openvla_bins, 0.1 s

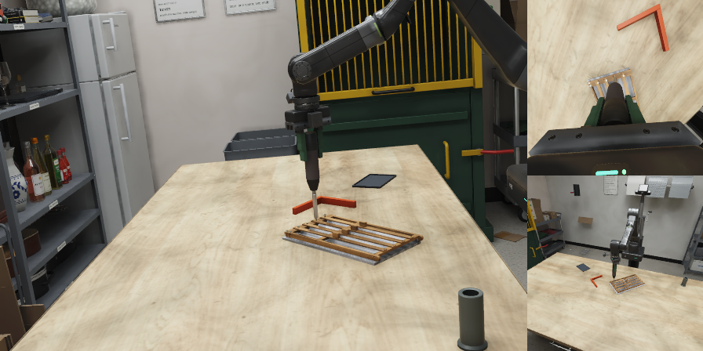R 123 -54 1651, 10 97 22, 88 -19 44, 36. Base. Camera 1312, -11 -97 -24

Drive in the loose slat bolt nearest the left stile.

128 128 128 128 128 128 61 128 128 128
